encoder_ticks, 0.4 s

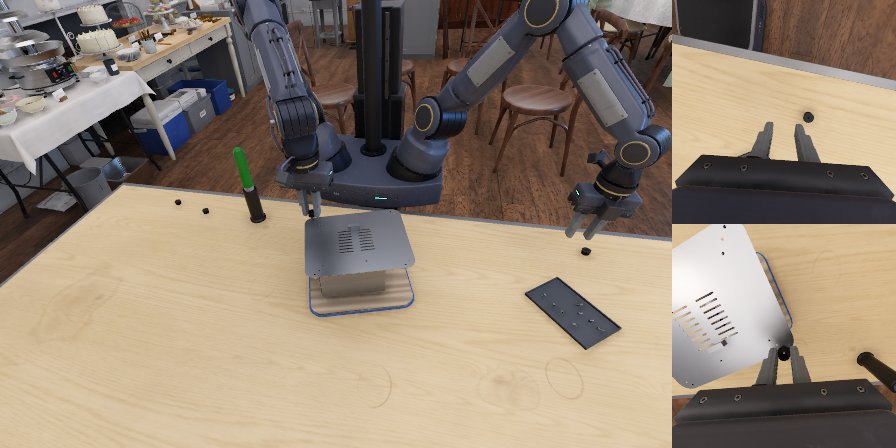R joints -36 30 -12 99 -14 61 33, 428 -57 157, 0 0 -100, 0 -100 0, 17. L joints 41 21 -15 94 -3 56 -47, 308 540 71, 0 -13 -99, -11 99 -12, 30. Torso joints 430. Camera 1000 199 657, -71 -25 -66, -26 96 -8
1635,2390,1909,3170,1894,2742,2422,17,2509,2282,1873,3113,2016,2684,1517,30,430

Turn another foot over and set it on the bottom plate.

1635,2390,1909,3170,1894,2743,2422,11,2526,2303,1865,3107,1971,2603,1454,30,430
